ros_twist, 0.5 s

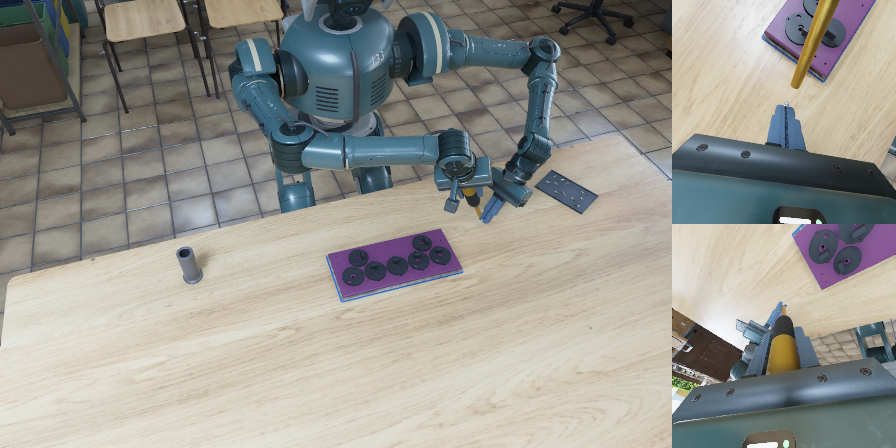R 436 175 225, -17 47 -87, -45 -82 -35, 30. L 400 278 60, 18 -49 -85, -94 -34 0, 2. Base. Camera 1074 -352 1031, -61 20 -77, 31 95 1

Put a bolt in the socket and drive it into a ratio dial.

right_twist: {linear: {x: 0.000, y: 0.000, z: 0.000}, angular: {x: 0.00, y: 0.00, z: 0.00}}
right_gripper: {position: 0.000}
left_twist: {linear: {x: 0.001, y: -0.004, z: 0.010}, angular: {x: 0.00, y: 0.00, z: 0.00}}
left_gripper: {position: 0.000}
cmd_vel: {linear: {x: 0.000, y: 0.000}, angular: {z: 0.000}}
